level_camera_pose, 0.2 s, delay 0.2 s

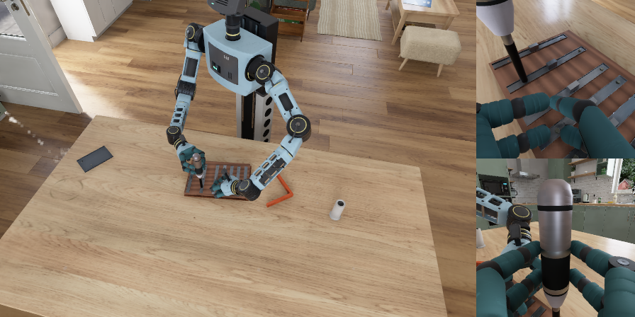R -172 996 776, 55 -1 -83, -83 0 -55, 26, tips 19 -21 130, 19 21 131, -19 21 131, -19 -21 130. L -97 1111 775, -61 57 54, 66 0 75, 0, tips 1 0 132, 19 -13 105, -19 -13 106, -19 13 106. Base. Camera 1166, 0 77 64, 100 1 0
R457749444555499417417500445026t500500500i500500500m500500500r500500500 L476778444439557554566500575000t500500500i500500500m500500500r500500500 B500500500

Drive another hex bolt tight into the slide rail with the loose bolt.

R457748444555499417417500445011t500521492i501468484m501467483r501533483
